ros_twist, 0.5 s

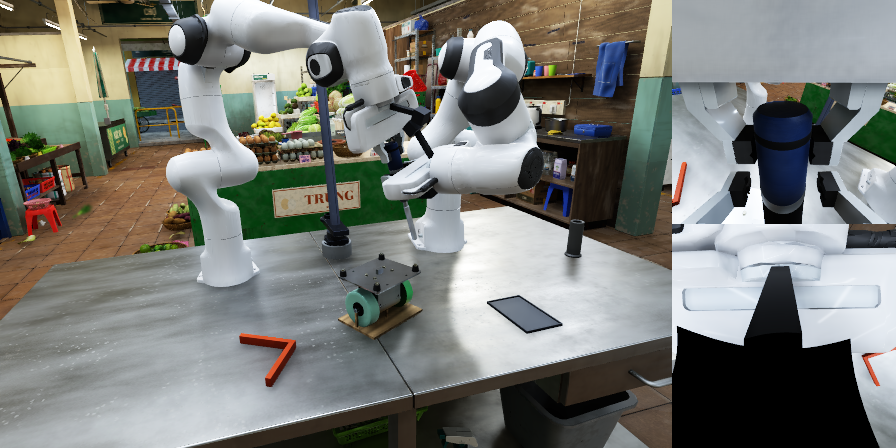R 471 13 404, 1 27 -96, 50 -84 -23, 31. L 470 26 360, -86 -49 -13, -51 83 22, 56. Camera 1300 -319 541, -92 23 -31, 25 97 -5

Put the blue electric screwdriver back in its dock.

right_twist: {linear: {x: 0.000, y: -0.001, z: -0.001}, angular: {x: 0.00, y: 0.00, z: 0.00}}
right_gripper: {position: 0.000}
left_twist: {linear: {x: -0.001, y: 0.000, z: 0.000}, angular: {x: 0.00, y: 0.00, z: 0.00}}
left_gripper: {position: 0.000}
